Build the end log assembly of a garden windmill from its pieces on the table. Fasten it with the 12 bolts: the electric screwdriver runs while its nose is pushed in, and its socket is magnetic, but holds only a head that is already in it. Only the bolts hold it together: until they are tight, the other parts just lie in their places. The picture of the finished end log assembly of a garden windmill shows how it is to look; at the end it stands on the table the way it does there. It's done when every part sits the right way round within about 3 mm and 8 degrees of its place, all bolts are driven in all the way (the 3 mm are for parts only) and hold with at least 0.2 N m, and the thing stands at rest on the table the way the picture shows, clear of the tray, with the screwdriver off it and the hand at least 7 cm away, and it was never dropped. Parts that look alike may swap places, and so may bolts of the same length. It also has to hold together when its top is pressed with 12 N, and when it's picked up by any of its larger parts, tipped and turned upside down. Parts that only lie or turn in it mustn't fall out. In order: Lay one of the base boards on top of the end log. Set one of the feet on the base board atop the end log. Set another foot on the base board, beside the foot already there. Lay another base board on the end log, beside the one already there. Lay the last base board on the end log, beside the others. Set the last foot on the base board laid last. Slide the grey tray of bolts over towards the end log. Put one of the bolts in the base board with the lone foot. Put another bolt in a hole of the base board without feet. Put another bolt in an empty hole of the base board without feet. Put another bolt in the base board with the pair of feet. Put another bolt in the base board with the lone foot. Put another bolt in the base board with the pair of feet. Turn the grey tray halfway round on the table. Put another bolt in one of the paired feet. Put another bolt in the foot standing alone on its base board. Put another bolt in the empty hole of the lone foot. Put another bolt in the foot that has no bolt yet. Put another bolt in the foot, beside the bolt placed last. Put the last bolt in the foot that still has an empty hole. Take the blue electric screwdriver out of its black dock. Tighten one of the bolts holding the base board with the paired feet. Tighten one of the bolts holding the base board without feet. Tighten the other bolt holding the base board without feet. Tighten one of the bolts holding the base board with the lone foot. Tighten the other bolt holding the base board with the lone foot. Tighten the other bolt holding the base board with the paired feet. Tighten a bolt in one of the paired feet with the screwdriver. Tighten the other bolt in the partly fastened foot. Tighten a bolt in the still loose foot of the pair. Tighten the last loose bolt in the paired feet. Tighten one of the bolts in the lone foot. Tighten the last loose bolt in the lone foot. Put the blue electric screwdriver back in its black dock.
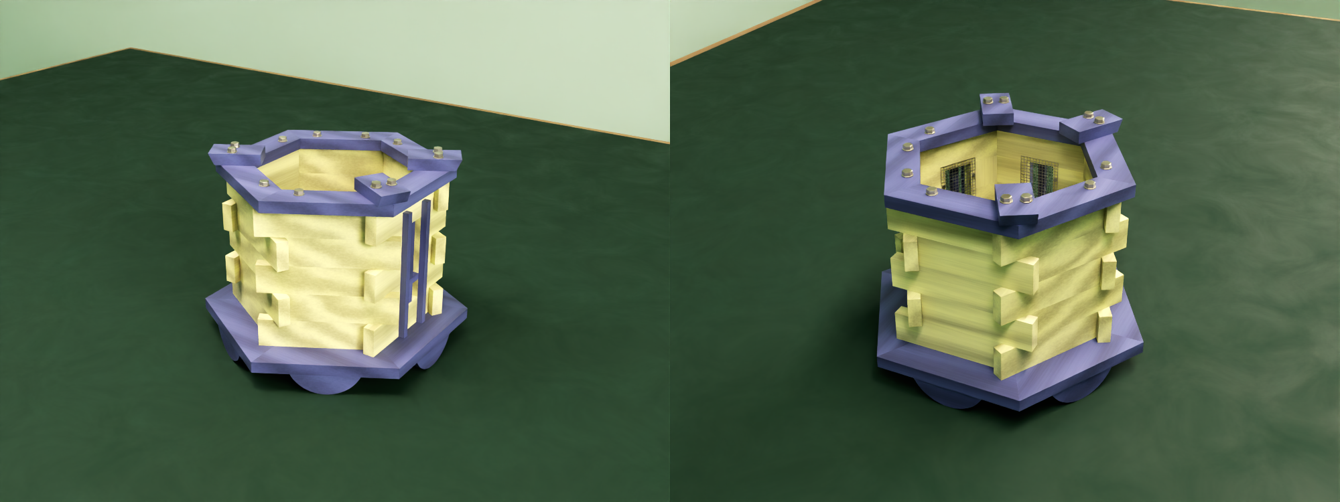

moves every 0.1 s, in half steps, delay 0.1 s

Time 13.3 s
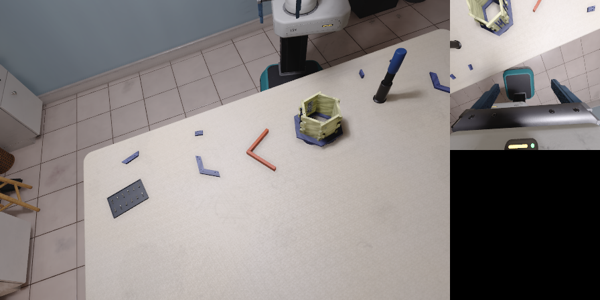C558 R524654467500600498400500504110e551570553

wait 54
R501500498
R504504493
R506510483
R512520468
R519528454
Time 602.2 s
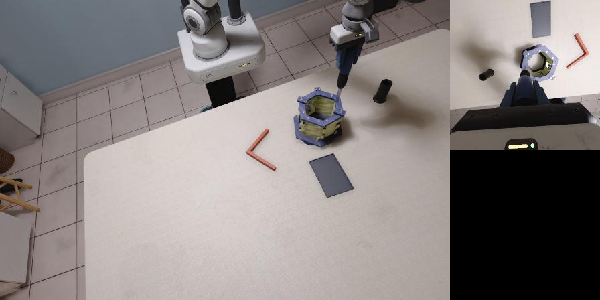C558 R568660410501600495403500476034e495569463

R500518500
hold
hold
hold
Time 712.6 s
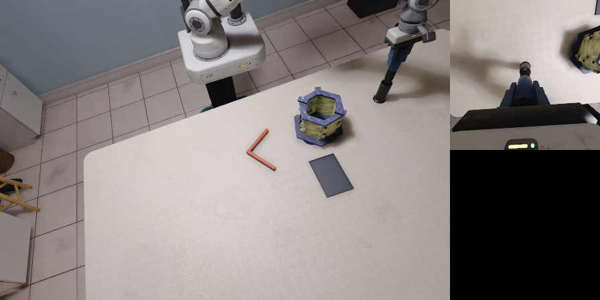C558 R619688434502600495403501476034e532602466

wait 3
R500498500
R500500500
R500502500
R498506499
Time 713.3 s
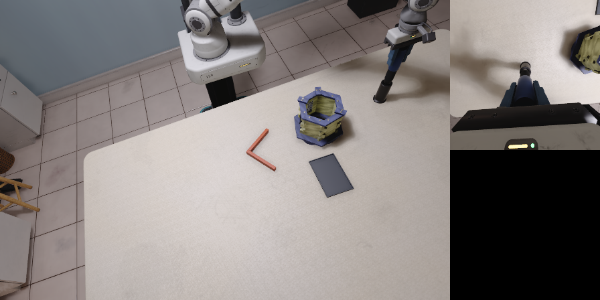C558 R619689434502600495403501476034e533602466

R498506499
R498508499
R499506502
R499504502
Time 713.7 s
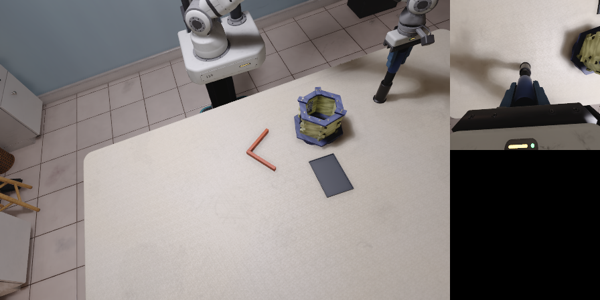C558 R619691434502600495403500477034e533603466

R499502502
hold
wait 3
R502502501502500501522
hold
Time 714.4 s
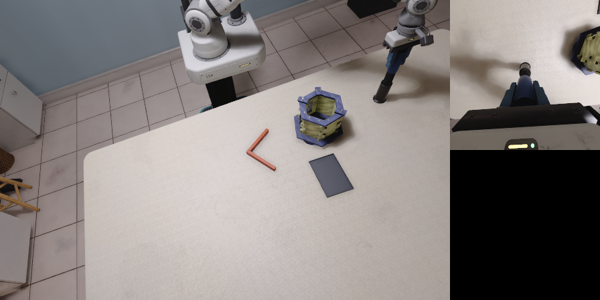C558 R619691434502600494403501476034e533603466

hold
R500502500
hold
hold
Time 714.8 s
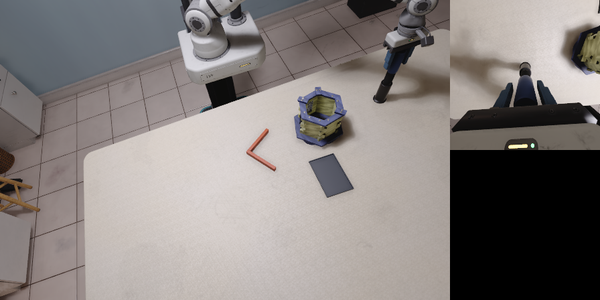C558 R619691434501600495403500476056e533603466

hold
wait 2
R499498502
R499494502
R499482502
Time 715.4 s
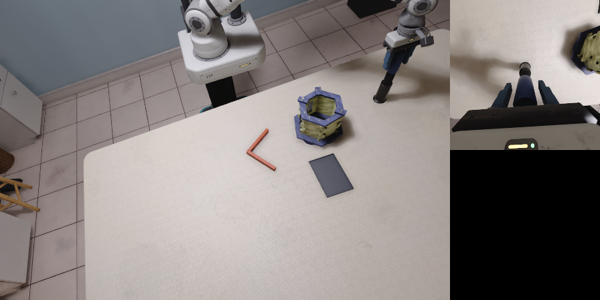C558 R619691434502600495403500476056e533603466

R500468500
R499450502
R499438502
R499432502
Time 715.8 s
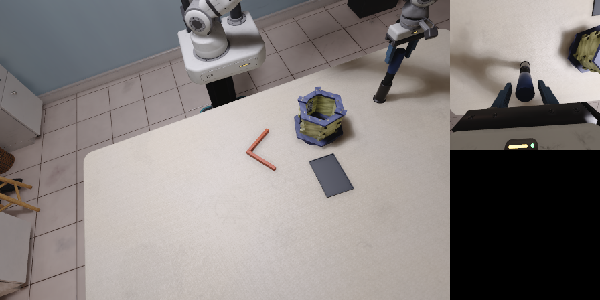C558 R619681434502600495403501476056e531599467

R499438502
R501454503
R499470502
R500484500
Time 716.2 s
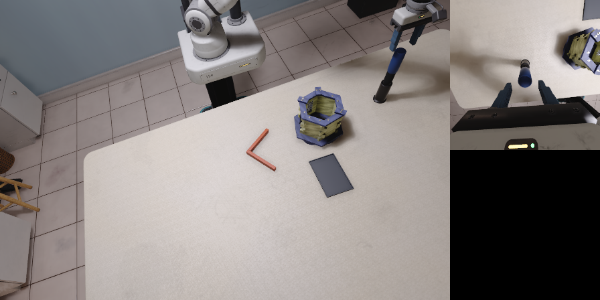C558 R619671435502600495403501476056e529597468

hold
hold
hold
hold
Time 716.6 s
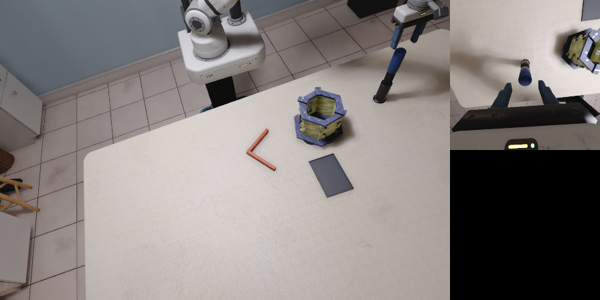C558 R619670435502600495403500476056e529597468

hold
hold
hold
hold
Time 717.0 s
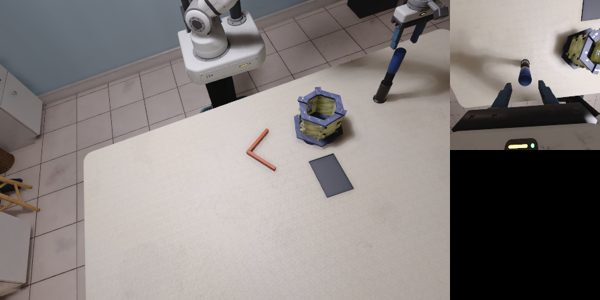C558 R619670435502600495403500476056e529597468

hold
hold
hold
hold
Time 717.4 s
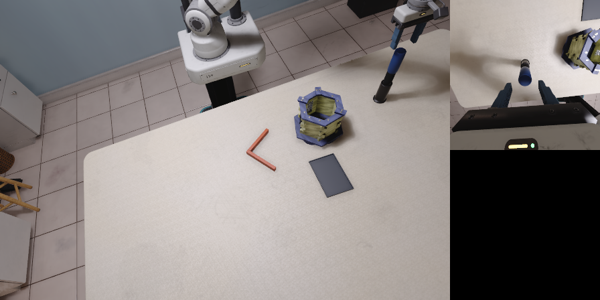C558 R619670435502600495403500476056e529597468

done
